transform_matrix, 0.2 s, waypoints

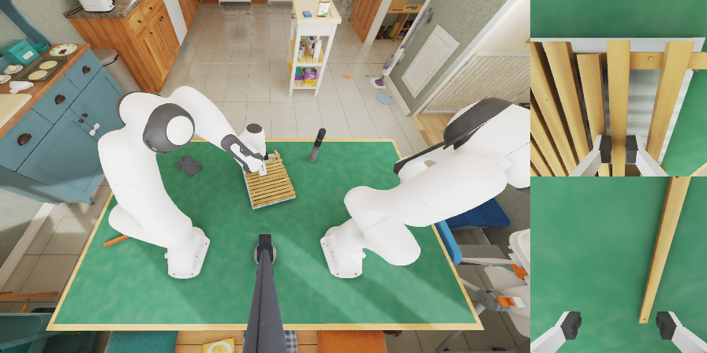R 262 -685 824, 3 10 -99, -97 26 0, 80. L 469 34 819, 0 -4 -100, 96 28 -1, 15. Head 0 60. Camera -93 0 1656, 50 0 -87, 0 -100 0
right matrix: -0.260 -0.965 0.028 0.262 -0.960 0.262 0.100 -0.685 -0.104 -0.001 -0.995 0.824; gripper: 0.080
left matrix: -0.277 0.961 0.003 0.469 0.960 0.277 -0.041 0.034 -0.040 -0.009 -0.999 0.819; gripper: 0.015
head: -0.001 1.048

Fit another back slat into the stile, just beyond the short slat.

left gripper: 0.029
head: -0.002 1.049
